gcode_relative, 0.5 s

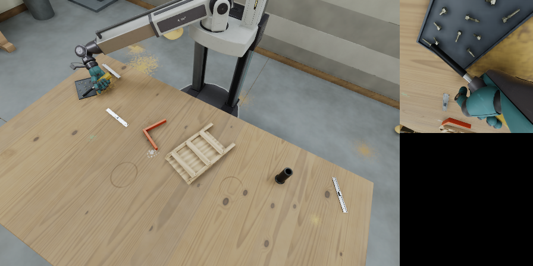R 637 -356 53, 53 85 4, -17 16 -97, 0, tips 36 64 103, 19 31 73, 5 28 74, -8 26 68, -20 27 69. Base. Camera 1126 452 943, -50 -21 -84, -49 87 7

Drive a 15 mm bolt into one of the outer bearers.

G91 G1 X3.9 Y-1.3 Z-0.2
